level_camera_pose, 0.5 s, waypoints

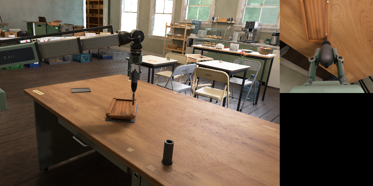R -11 323 1287, 0 100 -1, 100 0 4, 34. Base. Camera 578, 2 31 95, 100 -6 0
R497581572500600499600500504034 B500500500

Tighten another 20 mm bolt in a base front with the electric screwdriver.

R498588574500600499600500504024
